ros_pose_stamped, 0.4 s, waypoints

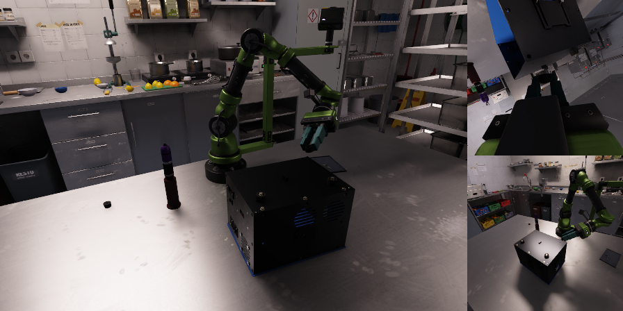R 343 121 227, 49 -76 -43, 87 42 25, 23. Camera 886 -369 524, -83 38 -42, 43 90 -3
pose: {position: {x: 0.3433, y: 0.1211, z: 0.2274}, orientation: {x: 0.505, y: 0.679, z: -0.186, w: 0.499}}
gripper: {position: 0.0232}

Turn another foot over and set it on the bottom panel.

pose: {position: {x: 0.3550, y: 0.1039, z: 0.2147}, orientation: {x: 0.416, y: 0.708, z: -0.282, w: 0.496}}
gripper: {position: 0.0003}
